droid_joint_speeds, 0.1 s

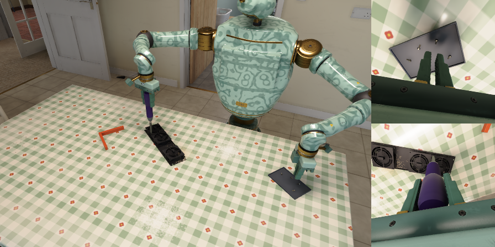R joints 94 70 -85 108 125 -112 86, 452 -373 212, 0 0 -100, -21 -98 0, 37. L joints 64 58 -73 101 100 -96 0, 462 323 56, 0 -1 -100, 94 34 0, 9. Torso joints 303. Base. Camera 1306 205 821, -74 -34 -58, -42 91 1

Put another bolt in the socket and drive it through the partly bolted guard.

[0.00, 0.00, 0.00, 0.00, 0.00, 0.00, 0.00, 0.75, -0.18, -0.11, -0.01, -0.20, -0.19, 0.21, -0.23, 0.91, 0.000, 0.000, 0.000, 0.00]
